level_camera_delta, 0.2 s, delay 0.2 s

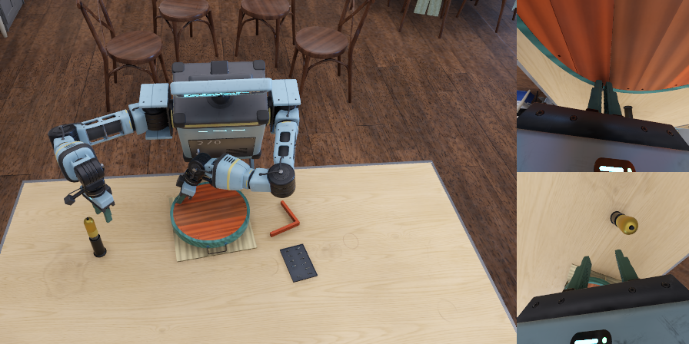R -492 1248 1008, 0 100 1, -77 -1 64, 44. L -273 1399 1213, -44 90 -4, 0 -4 -100, 6. Base. Camera 1495, 2 71 70, 100 -3 0

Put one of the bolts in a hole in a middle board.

L502502500500500500494 B500500500
